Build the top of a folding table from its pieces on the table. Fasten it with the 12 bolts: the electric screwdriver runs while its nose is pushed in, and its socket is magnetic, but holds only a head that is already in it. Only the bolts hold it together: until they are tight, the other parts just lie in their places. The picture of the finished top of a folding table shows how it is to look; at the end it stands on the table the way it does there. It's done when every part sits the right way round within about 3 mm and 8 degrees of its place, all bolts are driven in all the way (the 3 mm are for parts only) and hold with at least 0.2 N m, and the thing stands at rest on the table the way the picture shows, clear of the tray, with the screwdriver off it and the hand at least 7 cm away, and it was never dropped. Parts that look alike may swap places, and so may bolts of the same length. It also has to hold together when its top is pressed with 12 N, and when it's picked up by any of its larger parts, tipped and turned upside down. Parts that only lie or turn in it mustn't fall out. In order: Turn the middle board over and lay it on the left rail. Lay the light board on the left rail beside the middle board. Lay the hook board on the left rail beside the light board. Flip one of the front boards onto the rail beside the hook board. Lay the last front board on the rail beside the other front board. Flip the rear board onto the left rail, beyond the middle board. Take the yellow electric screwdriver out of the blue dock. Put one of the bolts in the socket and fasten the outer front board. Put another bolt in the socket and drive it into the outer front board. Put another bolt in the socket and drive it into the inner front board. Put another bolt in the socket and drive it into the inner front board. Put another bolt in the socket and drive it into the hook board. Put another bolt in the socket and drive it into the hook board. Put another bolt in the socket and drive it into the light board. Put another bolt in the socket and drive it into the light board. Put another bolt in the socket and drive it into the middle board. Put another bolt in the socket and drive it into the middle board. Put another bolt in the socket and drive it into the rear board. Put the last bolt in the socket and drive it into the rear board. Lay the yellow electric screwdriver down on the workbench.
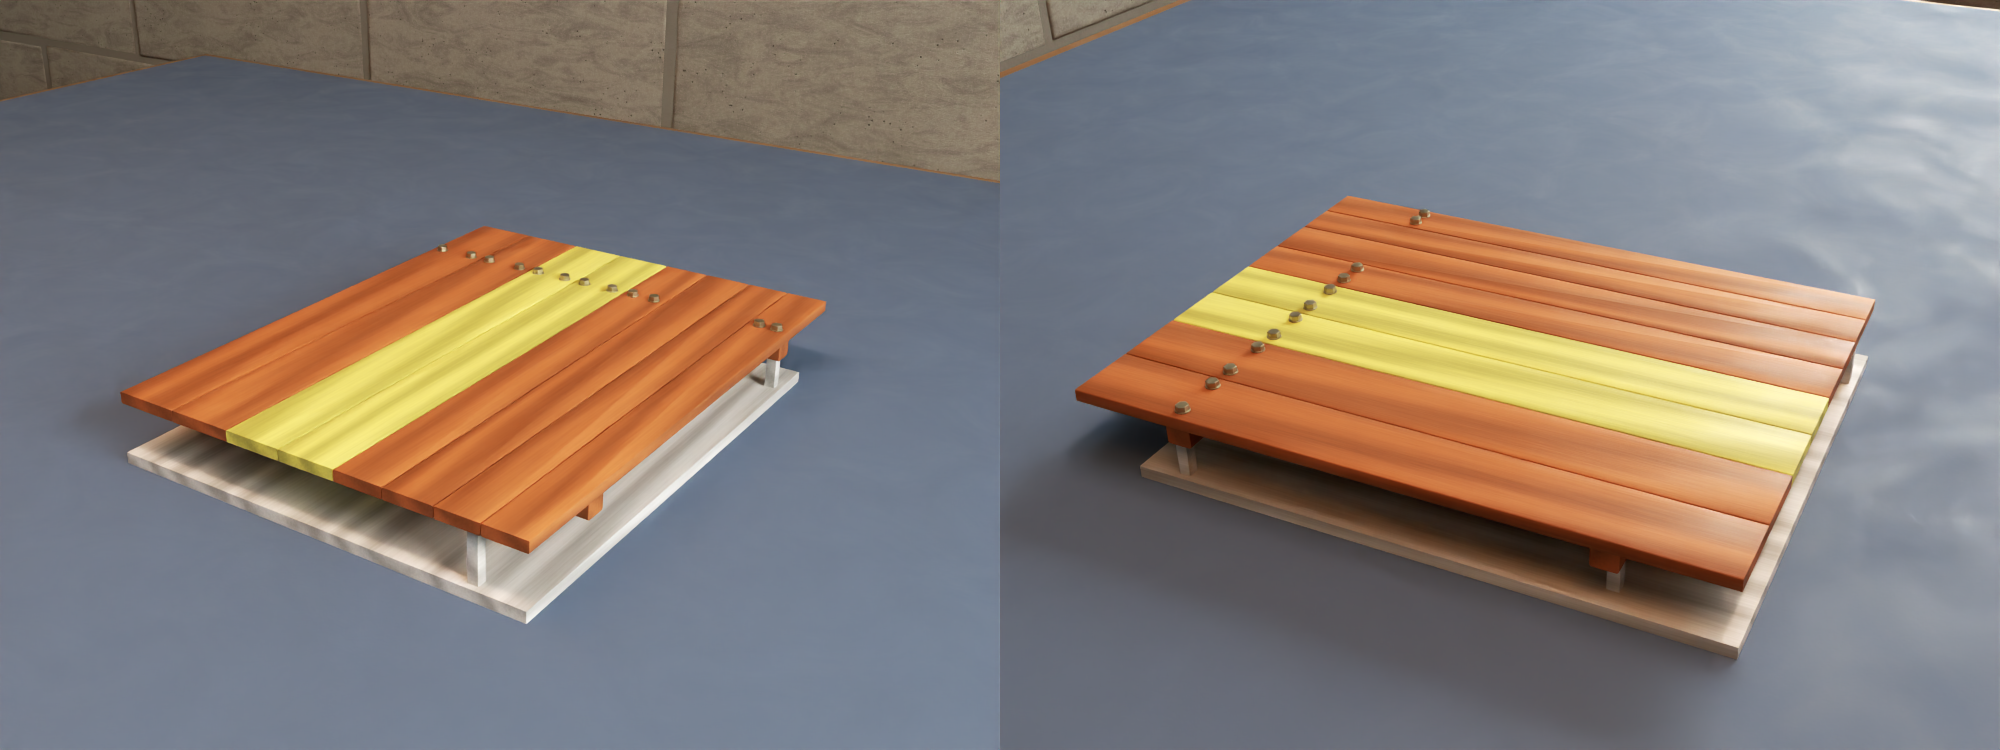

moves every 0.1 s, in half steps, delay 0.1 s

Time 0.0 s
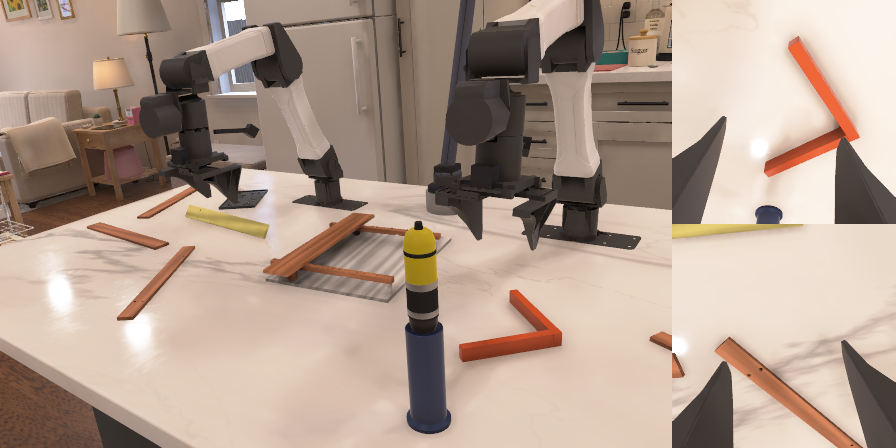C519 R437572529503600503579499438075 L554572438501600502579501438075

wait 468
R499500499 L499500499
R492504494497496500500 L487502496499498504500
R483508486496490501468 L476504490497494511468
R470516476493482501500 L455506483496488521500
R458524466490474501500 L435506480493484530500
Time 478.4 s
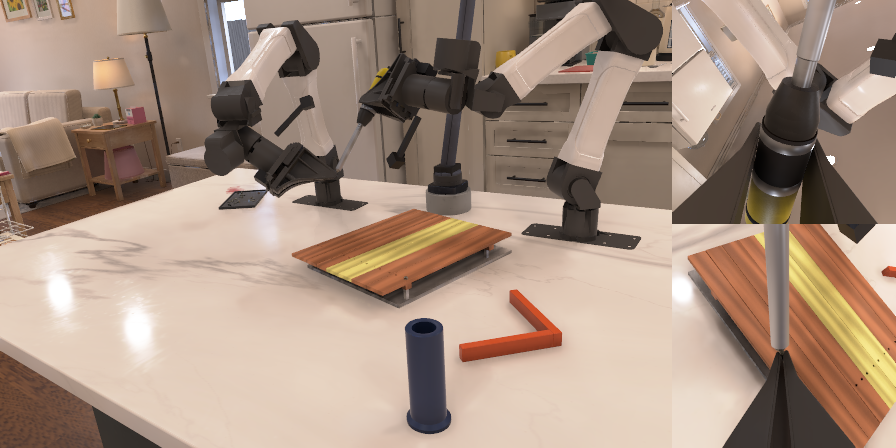C519 R494560517580553473503451413002 L508537528438495578435448445032

R507486501514508489500 L494480494499496510500
R508486503517510486500
R510488504518510484500 L494480494499496510500
R508488506514510486500 L493480493500492511500
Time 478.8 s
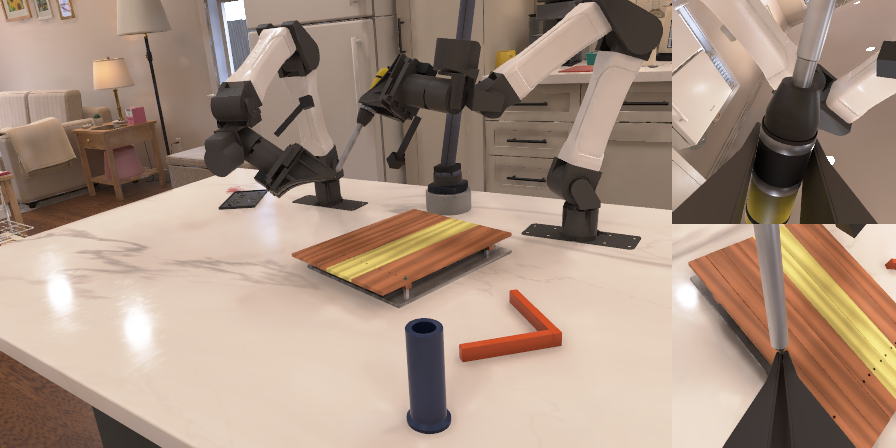C519 R494560518580553474499457410002 L508537528437495578435448444032

R508488506506514486500 L493478493503488514500
R508486506499516484500 L490476487506482517500
R508484506493518484500 L492472486506478520500
R507482504489518486500 L492470486507474521500
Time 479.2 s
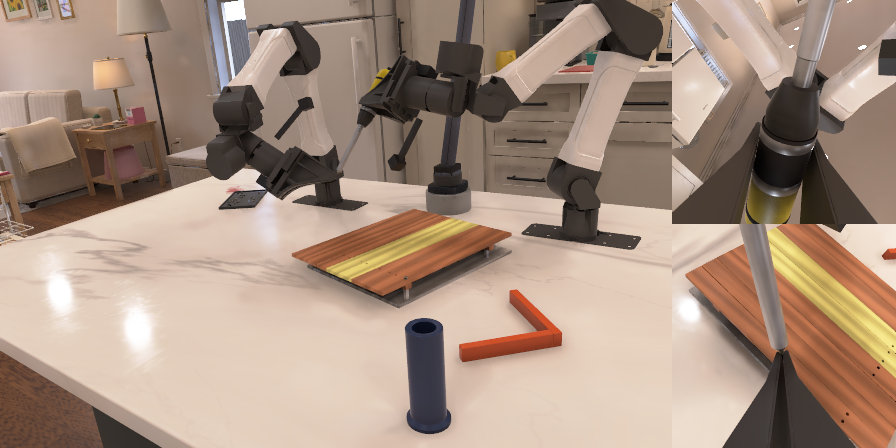C519 R494561518581550469490461408002 L508538528435492575437450440032

R507486504487518487500 L493468484507474521500
R504488504487518487500 L491468483510472521500
R506488506487518487500 L493466484510474521500
R506490506487518487500 L494464486510474521500
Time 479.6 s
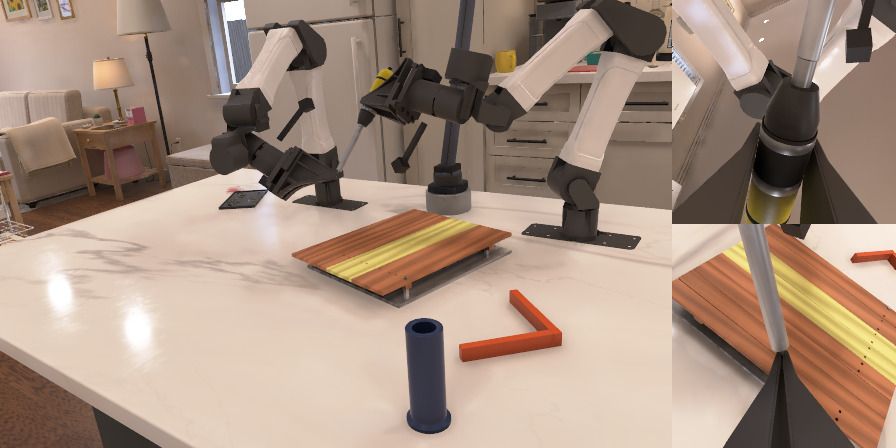C519 R494560518579543456476455414001 L507538528426485566448451430032

R506490506486516486500 L496464487510474521500
R506492506484516487500 L496464487511474523500
R506492506486516489500 L497464489511474523500
R507492507487514490500 L499464490511476523500
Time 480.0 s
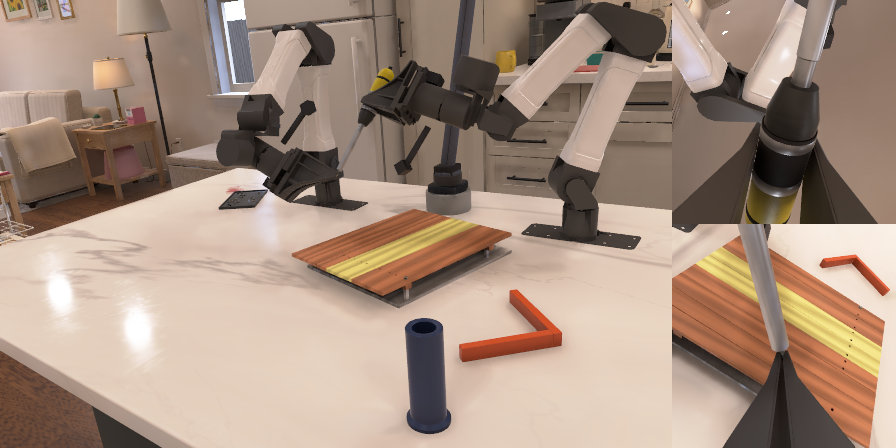C519 R494561519574534443463449422001 L507538527419477554460453421032

R507490507489508492500 L499464490510478521500
L499466490509482520500
R507484507494496494500 L500468492506486517500
R507482507496492496500 L500472492501492513500
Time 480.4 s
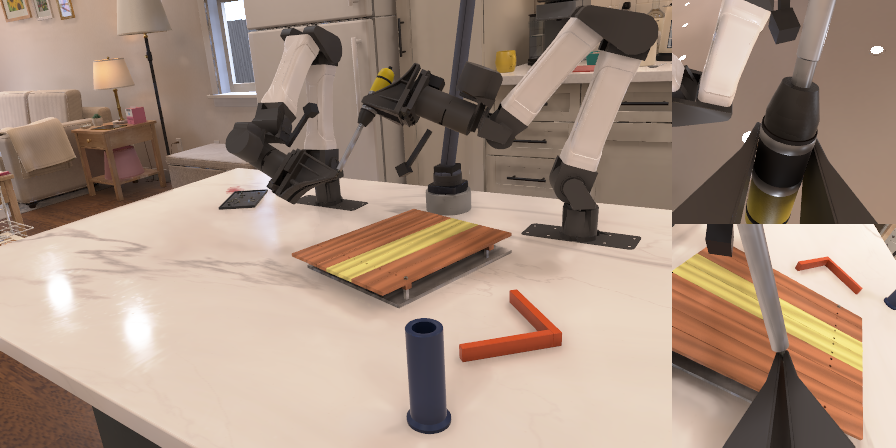C519 R495561519570530435455447428002 L506538527414470542473457414032

R506482506499490496500 L500474492499498510500
R501484501497492497500 L500476492499500507500
R499488501499496499500 L500476492497502506500
R497494500500498500500 L501470493497502508500
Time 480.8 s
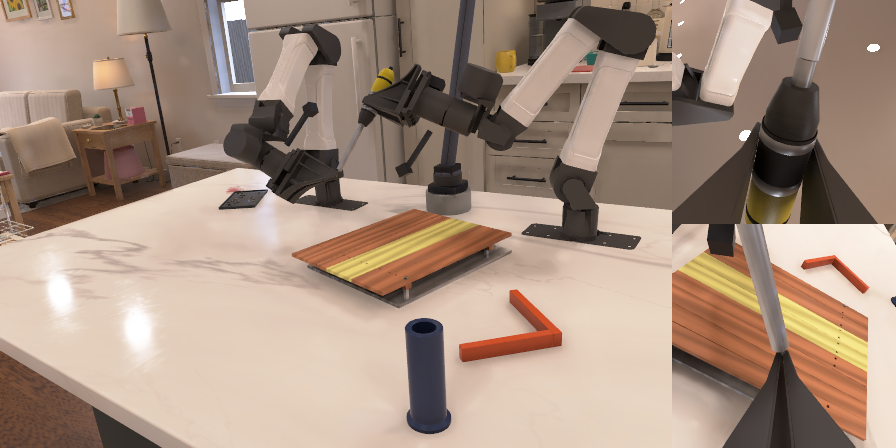C519 R495561519571531437458448426002 L506538527414470542473456414032

R496500496500500503500 L504458493499500516500
R493504496500502503500 L506448494501498518500
R493508496501502504500 L508436497501500524500
R492508497 L511428497501500527500
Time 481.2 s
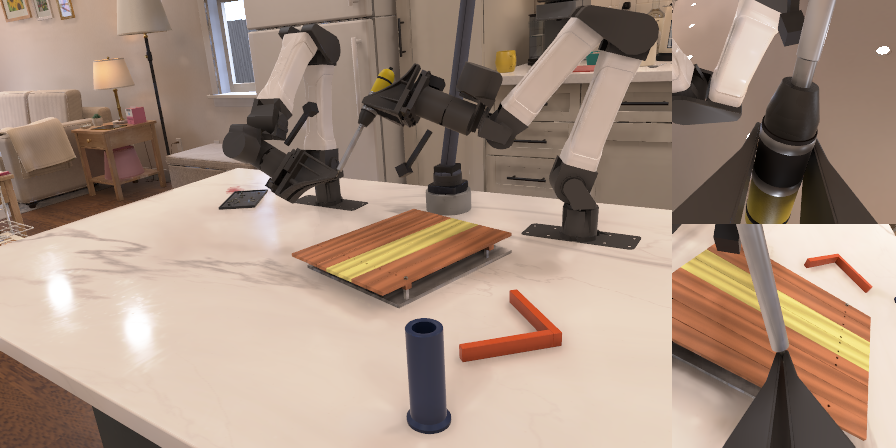C519 R494561519571533438459448425002 L506538527415471545470456416032

L513424499500500528500
R492510497 L513422499
R490512496504504504500 L513422499501500530500
hold
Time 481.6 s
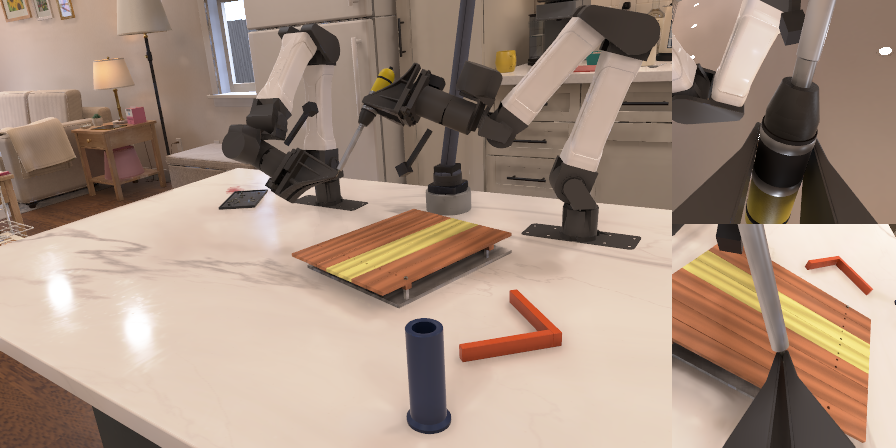C519 R494561519572532438459447425002 L507537527416472546469456416032

hold
R490512496
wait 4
L513424499
R493510496503504503500 L511428497500498528500
R493508496503504503514 L508430494
L508430494501498527500
L510432499
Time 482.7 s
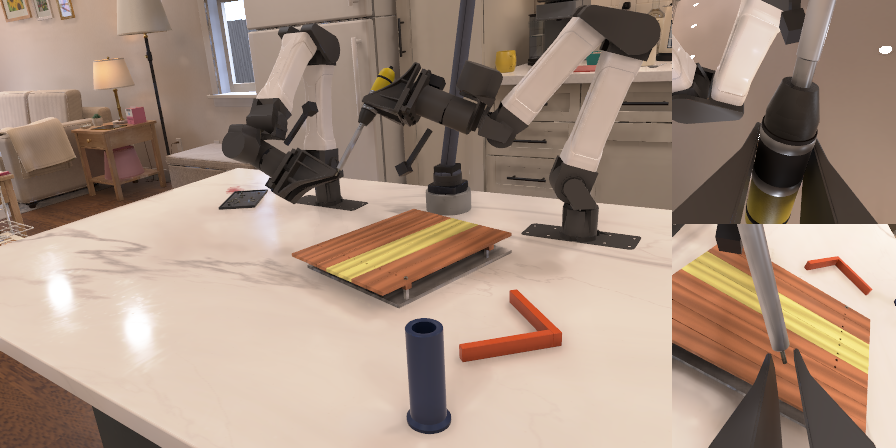C519 R494561519572532438459448425016 L507537527416471546470455416032

hold
hold
hold
hold
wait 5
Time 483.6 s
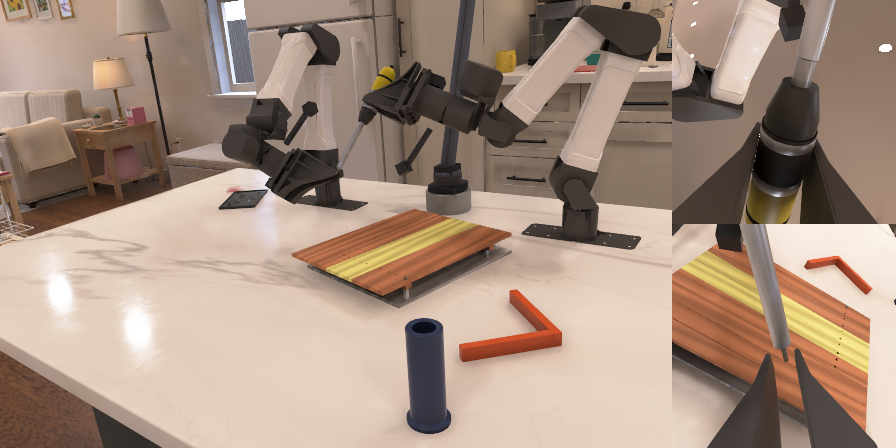C519 R494561519572532438459448425016 L507537527416471546470455416032

hold
hold
hold
hold
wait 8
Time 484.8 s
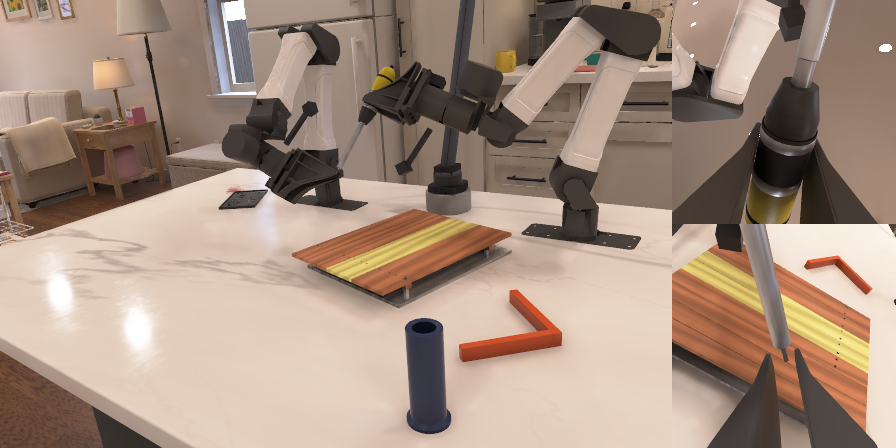C519 R494561519572532438459448425016 L507537527416471546470455416032

hold
hold
hold
hold
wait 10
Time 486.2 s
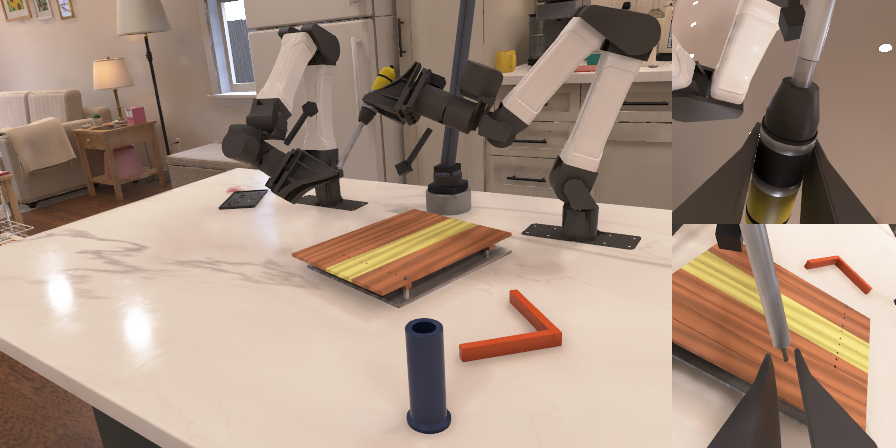C519 R494561519572532438459448425016 L507537527416471546470455416032

hold
hold
hold
hold
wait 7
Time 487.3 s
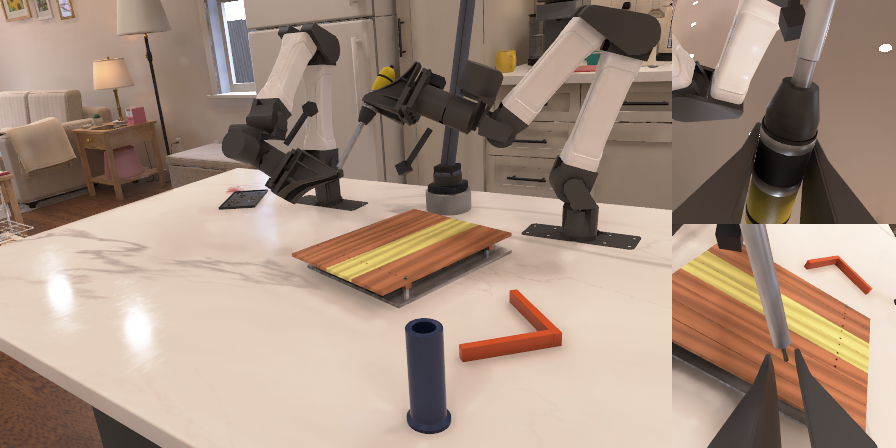C519 R494561519572532438459448425016 L507537527416471546470455416032

hold
R493508499
R492508500
R492510500 L511434497
R492510497503500503500 L513432499
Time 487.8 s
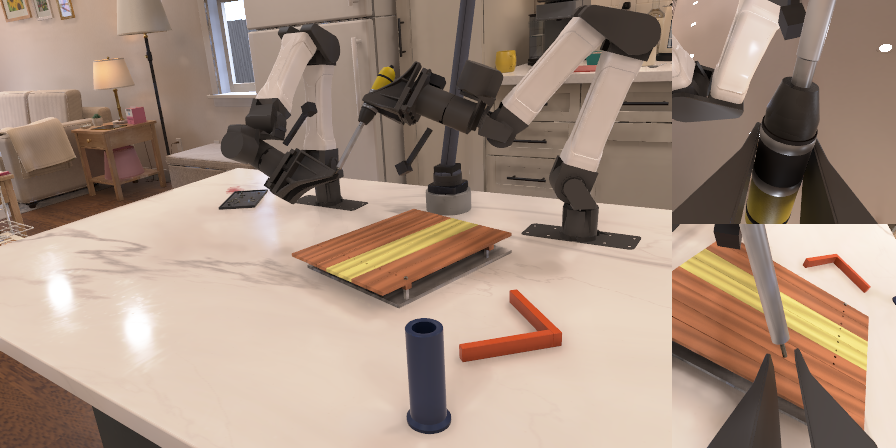C519 R494561519571532438458448426016 L507537527416471546470455416032

R487514490504498507500 L514432497503498523500
R487522479507496516500 L516436496503498520500
R489530469511496525500 L516440487503496517500
R487540459516496535500 L513446473501496513500
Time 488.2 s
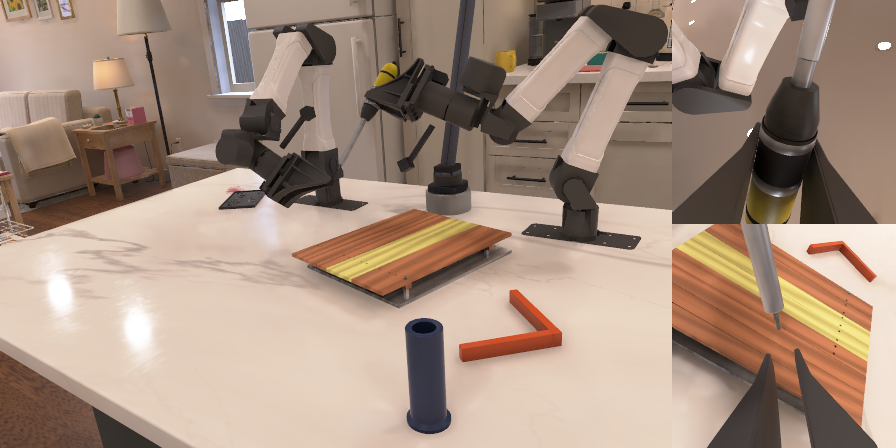C519 R492564517570539440463448423016 L508535527416470545470456416032

R490546448518494547495 L510452456503494508500
R491552435521494555500 L506462435506492503500
R494552429521494558500 L503468421507490499500
R499550428520494559500 L498474408508490494500
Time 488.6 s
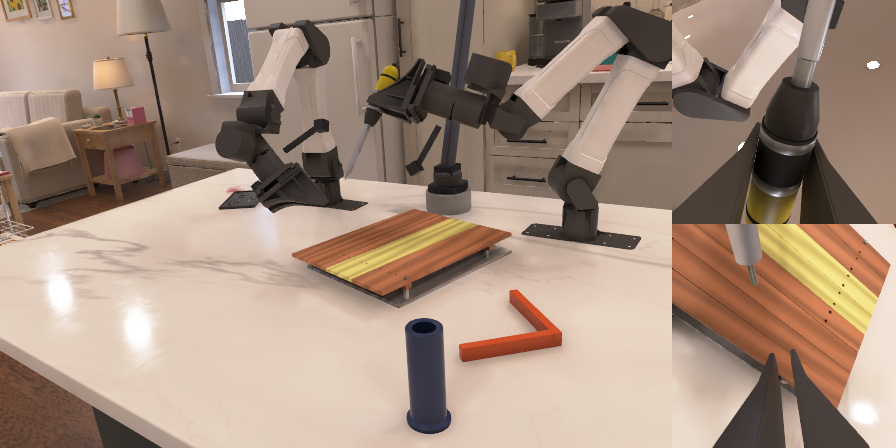C519 R490573505554567449483449416011 L509537517412478542469461413032

R508542429516492561500 L494472398508490494500
R527534434511488559500 L493470391510490493500
R547526439507484555503 L490470388511490494500
R568520446504480549500 L491472387511490494500
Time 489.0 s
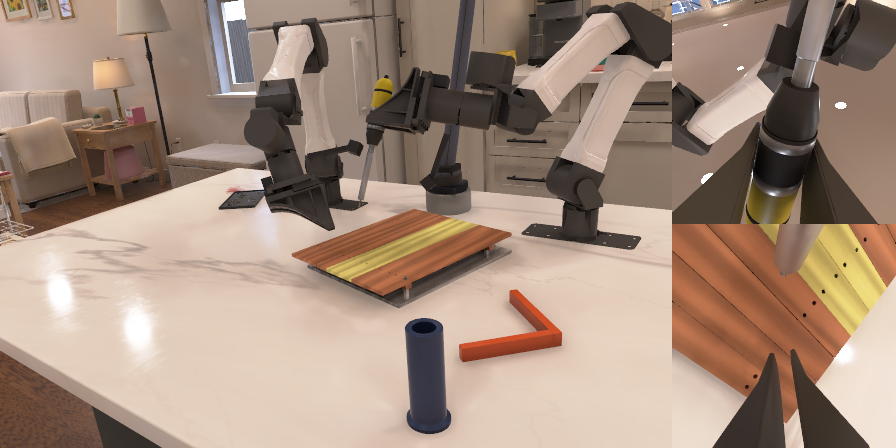C519 R492581491524587458509455411011 L507542498406491533470475408032

R579516457501480541500 L496472388511490494500
R582516469500480534496 L497470387513490496500
R571518483500482525500 L497468390513492499500
R549516493501488516500 L498472394511492500500
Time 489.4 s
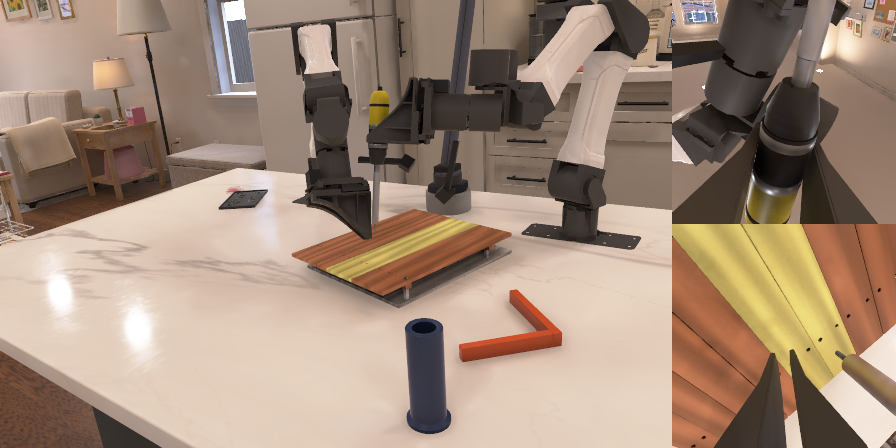C519 R507584483505591459533460414009 L507545476403500525475493404032

R527510499501494507500 L500472412506494503500
L500468449
L497462480492500511500
L496460493
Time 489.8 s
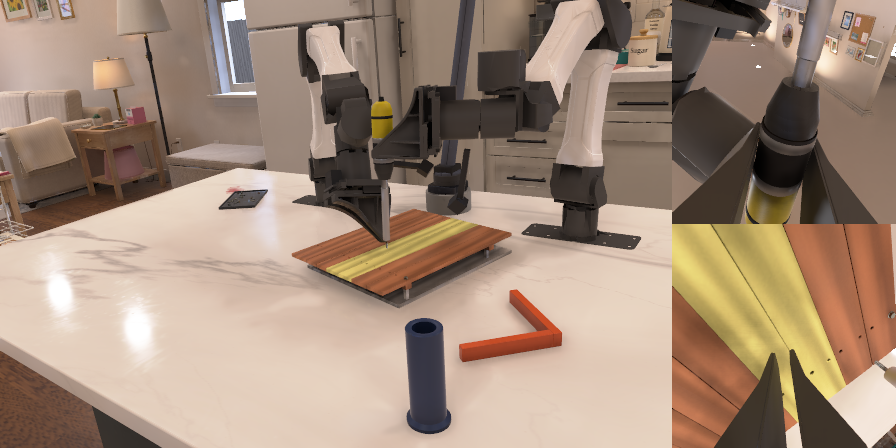C519 R512585483503591460538462416009 L508547463402504522478503402032

hold
hold
hold
hold
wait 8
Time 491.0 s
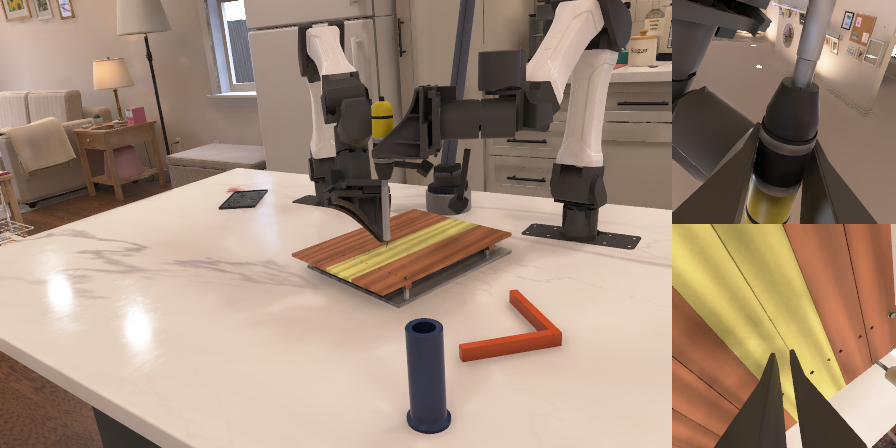C519 R512585483503591460538462416009 L508547462402504522478503402032

hold
hold
hold
R500502500 L494460492
R504502499500500503500 L494460483492500511500
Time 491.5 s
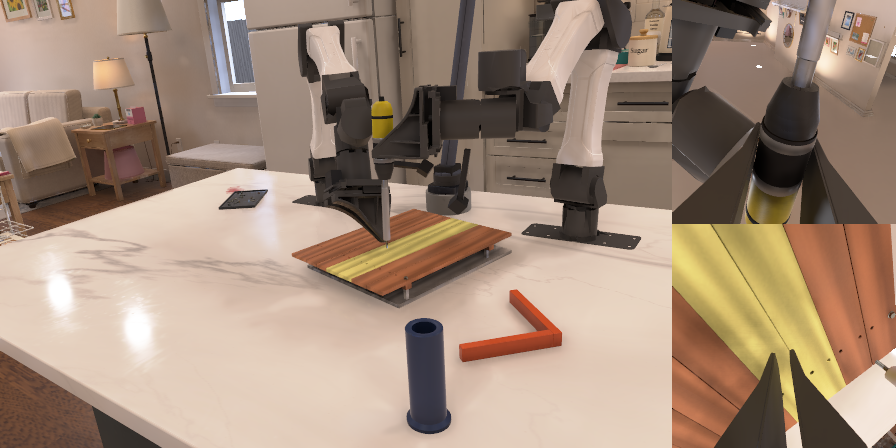C519 R512585483503591460538462416009 L508547462402504522478503402032

R504504496501498504500 L494464475494500508500
R506506497501498504500 L494470469494498508500
R507510499501498504500 L496476467494498508500
R508516503501498504500 L497480466497498508500
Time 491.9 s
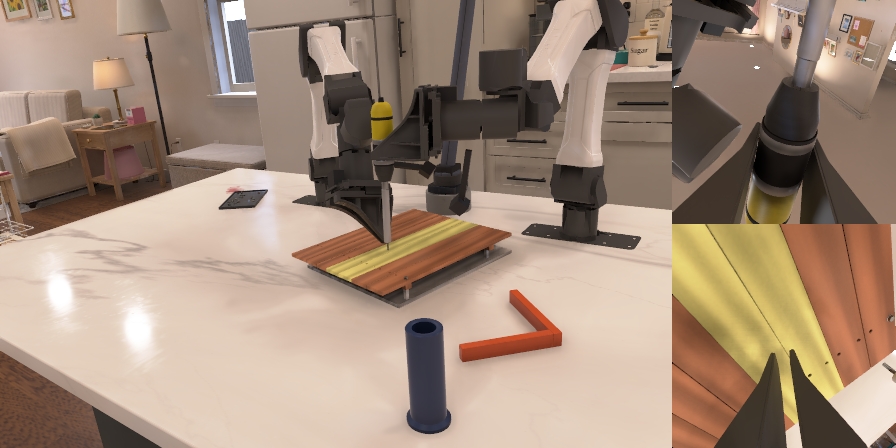C519 R513586482502592460540463416009 L508547459402504521479506402032

R506524506504498504500 L497480466496498507500
R501528510507498504500 L497482469494498508500
R494532514507500504500 L497482477
R493534518510500504500 L497480486
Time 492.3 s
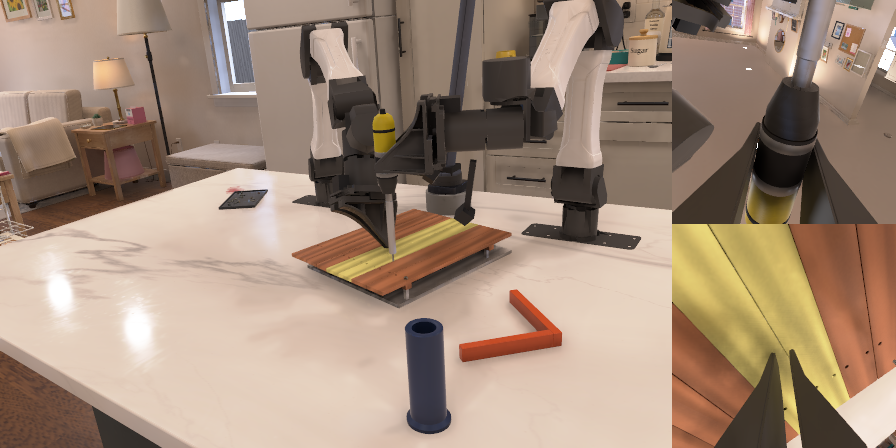C519 R514588483500592461541465416009 L508551454402506520481511402032

R493544527514498506500 L497478494
R493552533518498507500 L497474497490502510500
R492556537520498508500 L497474494
R487560538
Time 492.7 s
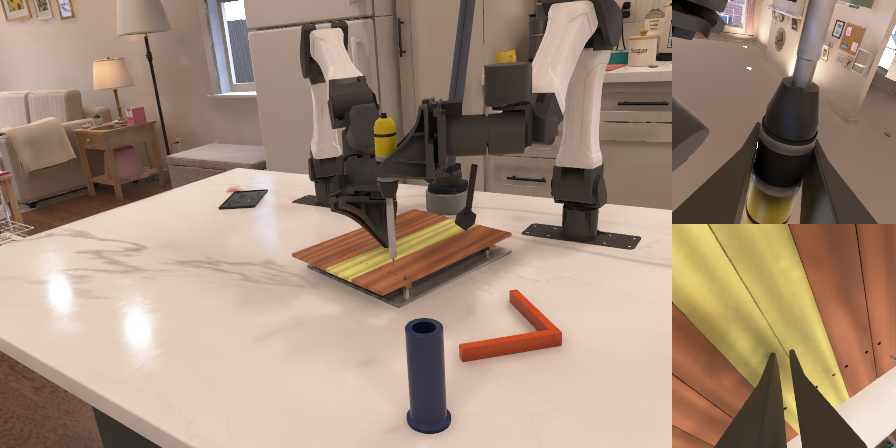C519 R514589483500592461542465416009 L508552453402505520480511403032

R489560540523498508500
R490562541523498508500
R489560540
hold
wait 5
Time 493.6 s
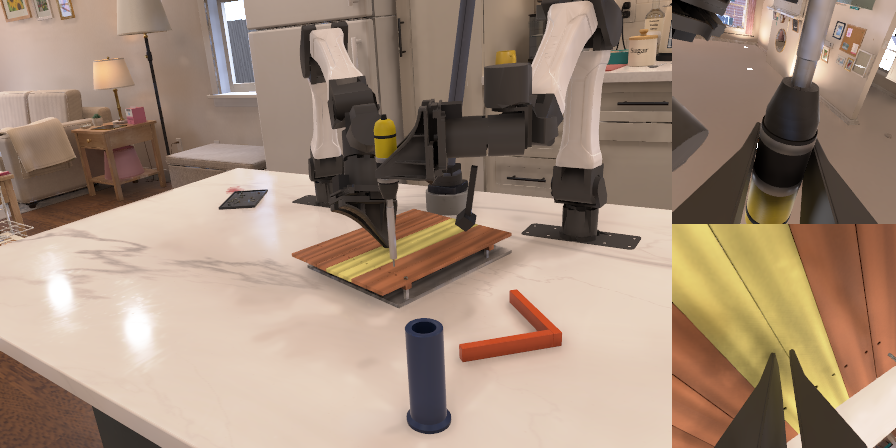C519 R514589483500592461542464416009 L508552453402505520480511403032

hold
hold
hold
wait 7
L496474493
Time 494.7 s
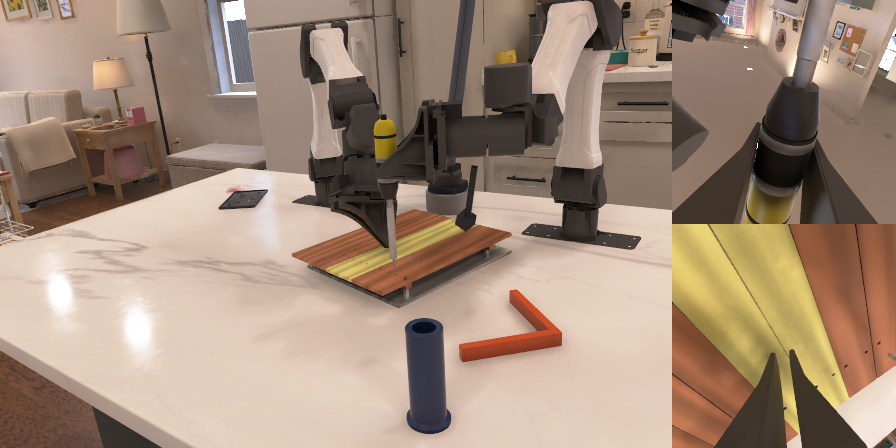C519 R514589483500592461542464416009 L508552453402505520480511403032

L497478492
L497482492
L499484493
L499484493
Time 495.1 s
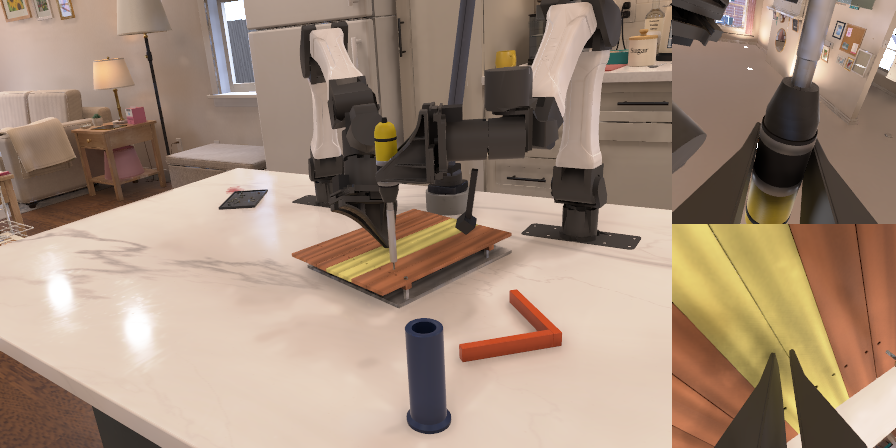C519 R514589483500592461542464416009 L508554453402505520480511403032

L499480493
hold
hold
hold
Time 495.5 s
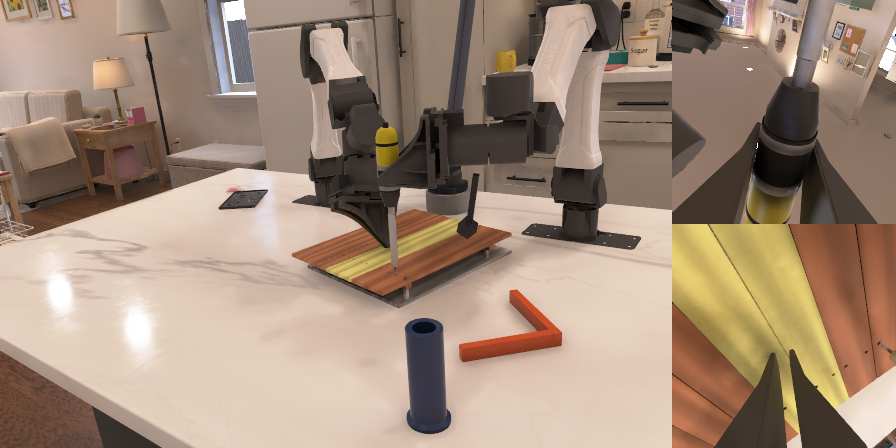C519 R514589483500592461542464416009 L508555453402505520480511403032

hold
hold
hold
hold
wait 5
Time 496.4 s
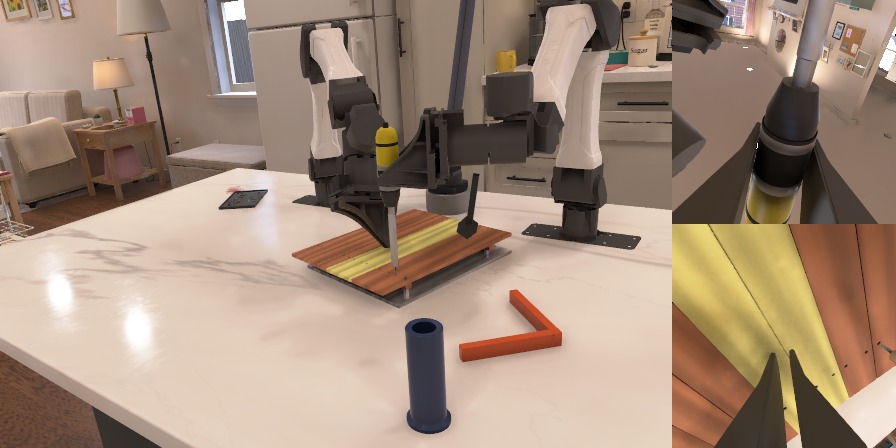C519 R514589483500592461542464416009 L508555453402505520480511403032

hold
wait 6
L496474496
L494474494
L496476493490498510500
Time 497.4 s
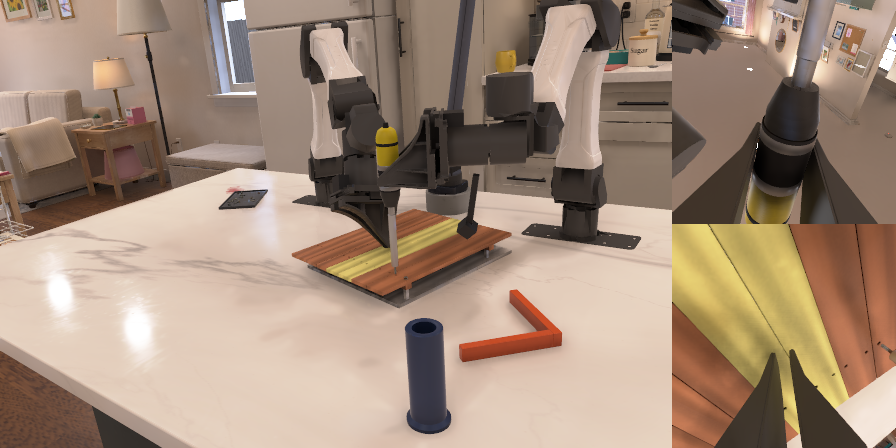C519 R514589483500592461542464416009 L508555453402505521480511403032

L497476494
L497478494
L494480494492500506500
L497488494494500503500
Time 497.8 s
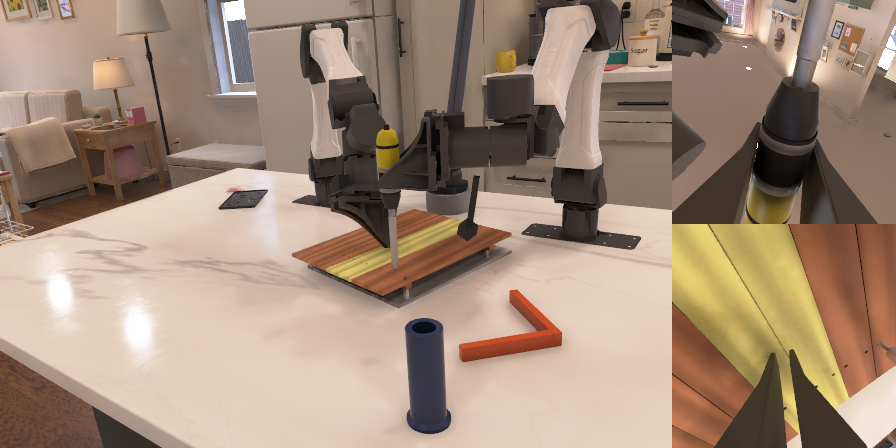C519 R514589483500592461542464416009 L508556453402505520481511402032

L497498494497498503500
L497498497499500501500
hold
hold
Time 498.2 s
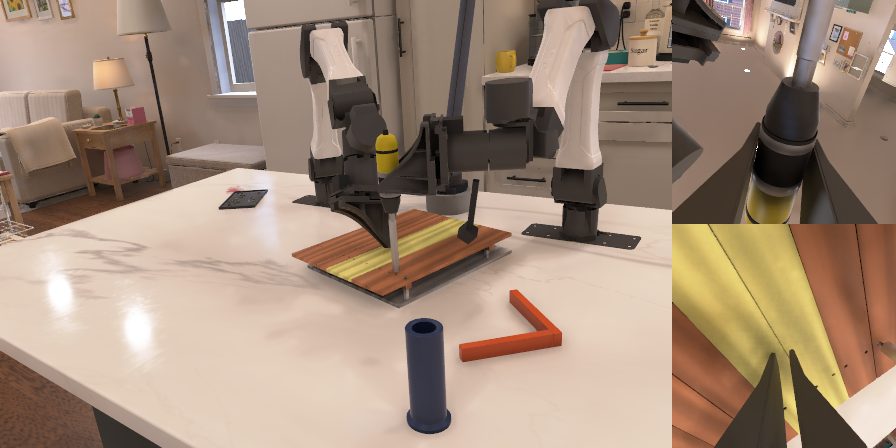C519 R514589483500592461542464416009 L508557452402506520481512403032

hold
hold
hold
hold
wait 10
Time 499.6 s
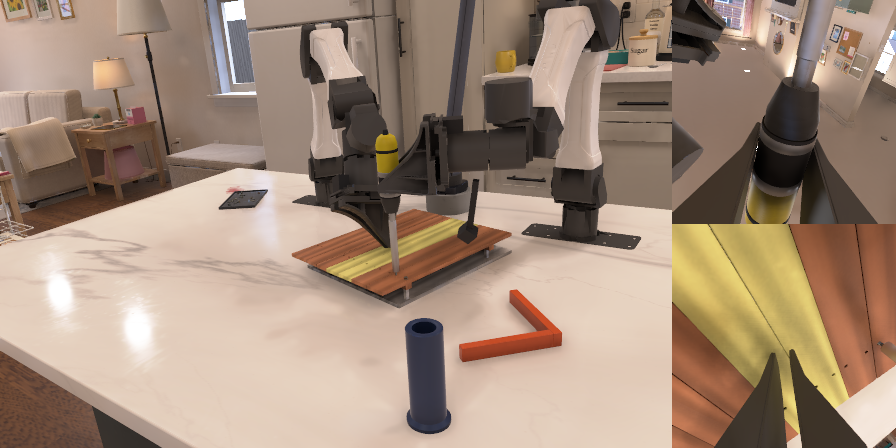C519 R514589483500592461542464416009 L508557452402506520481512403032

hold
hold
hold
L499492499
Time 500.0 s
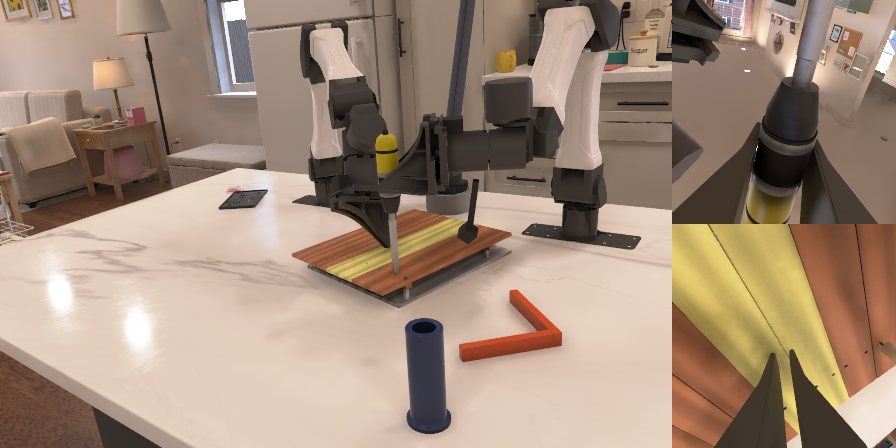C519 R514589483500592461542464416009 L508557452402506520481512403032

L500500500499500501500
L503506497501498499500
L504516499504498496500
L504526504507500493500
L506536506510500490500
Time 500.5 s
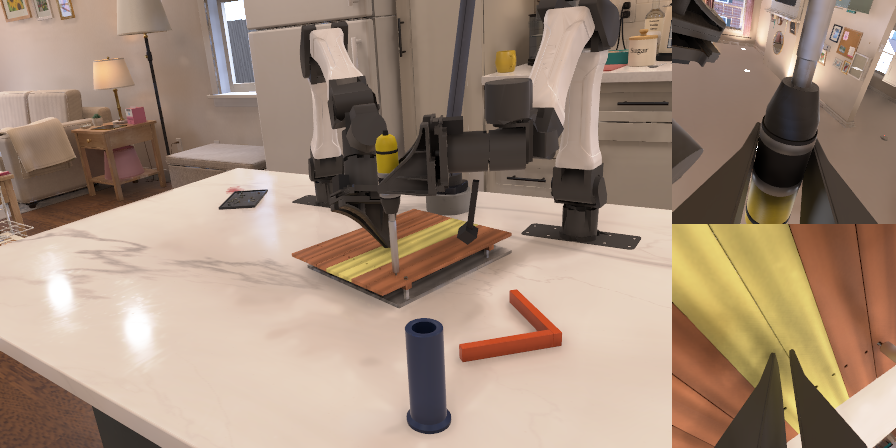C519 R514589483500592461542464416009 L508558452402506519481512402032

L508548506513498487500
L510558507516498484500
L514566508518498482500
L514576514521498479500
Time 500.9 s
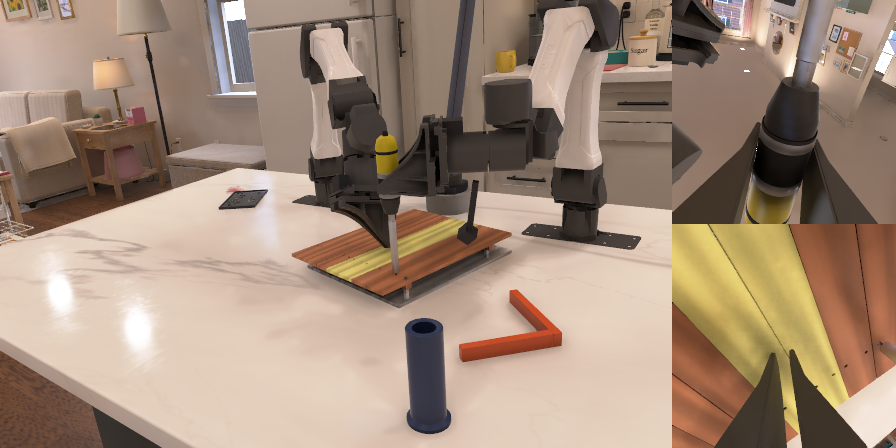C519 R514589483500592461542464416009 L508558452402507519482512402032

L517584514523498477500
L521584513524498476500
L520584514
hold
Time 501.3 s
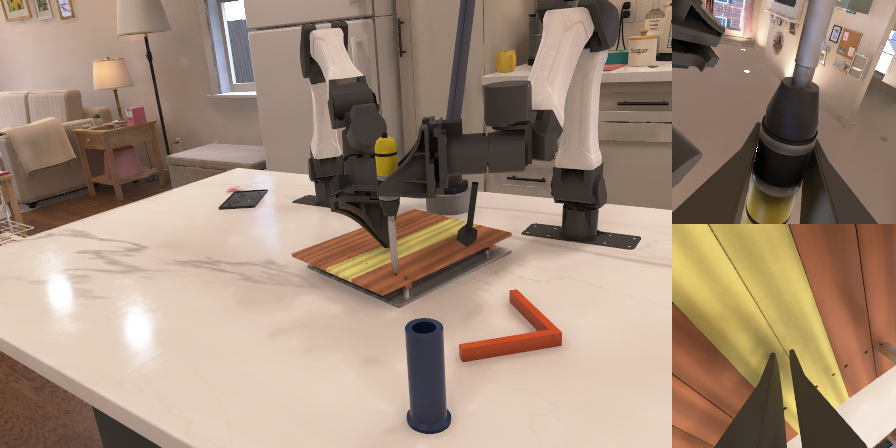C519 R514589483500592461542464416009 L508559452402507520481512403032

L518586513
hold
hold
hold
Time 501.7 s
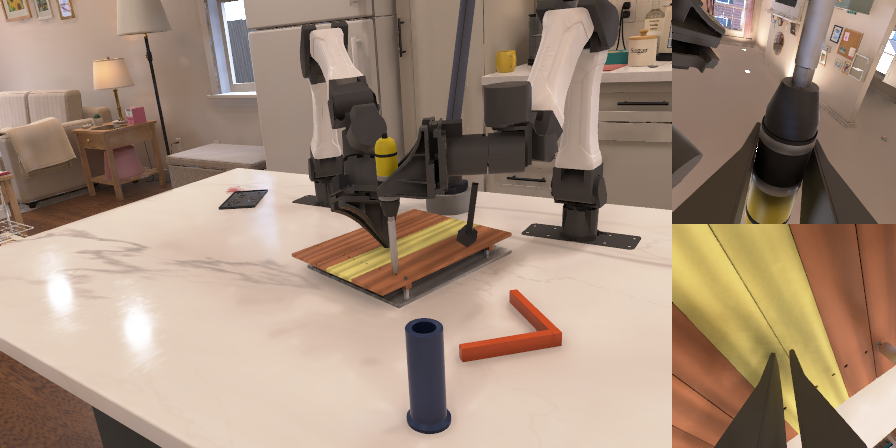C519 R514589483500592461542464416009 L508559452402507520481512403032

hold
hold
L520586514
hold
